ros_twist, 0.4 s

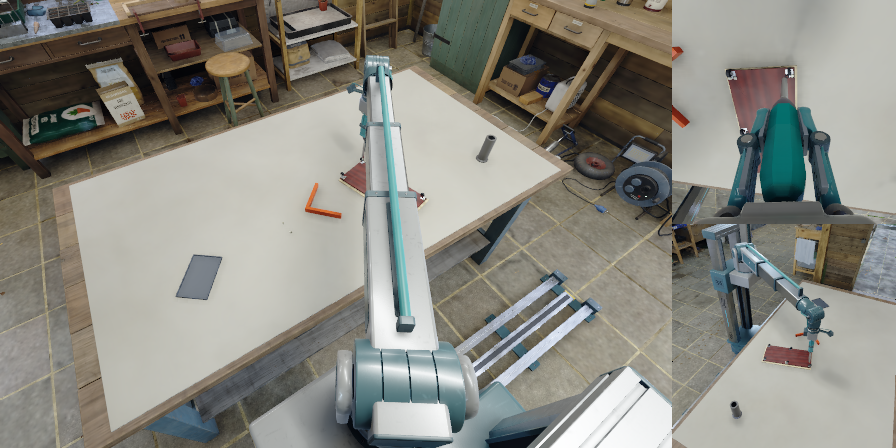R 779 -488 181, 4 2 -100, 25 -97 -1, 28. Base. Camera 18 130 902, 51 -33 -79, -54 -84 0

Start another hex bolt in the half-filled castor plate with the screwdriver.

twist: {linear: {x: 0.001, y: -0.013, z: -0.049}, angular: {x: 0.01, y: 0.02, z: 0.00}}
gripper: {position: 0.000}
cmd_vel: {linear: {x: 0.000, y: 0.000}, angular: {z: 0.000}}
